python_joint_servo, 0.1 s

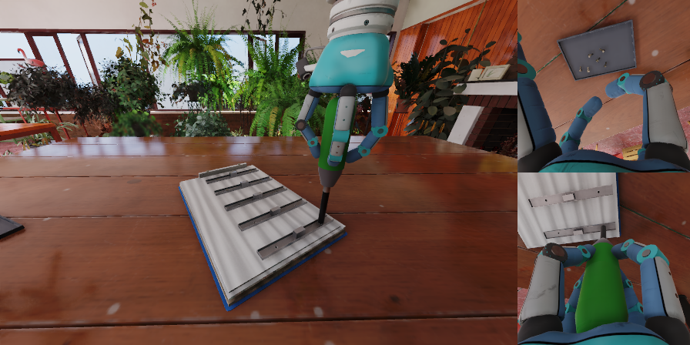R joints 87 71 -73 136 -83 84 38, 328 -224 142, 1 -1 -100, -71 -71 0, 26, tips 0 -20 122, 20 0 122, 0 19 122, -21 0 122. L joints 95 62 -91 79 -75 81 -68, 552 322 142, 0 0 -100, -21 -98 0, 11, tips 0 12 111, 96 0 109, 0 -12 111, -93 0 111. Torso joints 354. Base. Head -24 25. Camera 162 -37 217, 83 -36 -42, -40 -92 0
right.servo_j([1.521, 1.247, -1.278, 2.379, -1.441, 1.463, 0.667])
right.gripper.move(0.026)
right.move_thumb(0.000, -0.020, 0.122)
right.move_index(0.020, 0.000, 0.122)
right.move_middle(0.000, 0.019, 0.122)
right.move_ring(-0.021, 0.000, 0.122)
left.servo_j([1.658, 1.082, -1.581, 1.381, -1.304, 1.410, -1.188])
left.gripper.move(0.011)
left.move_thumb(0.000, 0.012, 0.111)
left.move_index(0.096, 0.000, 0.109)
left.move_middle(0.000, -0.012, 0.111)
left.move_ring(-0.093, 0.000, 0.111)
torso.move(0.354)
base.move(0.000, 0.000, 0.000)
head.move(-0.415, 0.437)

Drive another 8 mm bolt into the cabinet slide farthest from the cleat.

right.servo_j([1.512, 1.247, -1.282, 2.381, -1.450, 1.456, 0.667])
right.gripper.move(0.012)
right.move_thumb(0.001, 0.010, 0.101)
right.move_index(-0.020, -0.004, 0.088)
right.move_middle(0.002, -0.019, 0.092)
right.move_ring(0.018, -0.005, 0.090)
left.servo_j([1.659, 1.081, -1.580, 1.379, -1.304, 1.411, -1.189])
left.move_thumb(0.000, 0.012, 0.112)
left.move_ring(-0.097, 0.000, 0.108)
head.move(-0.417, 0.437)
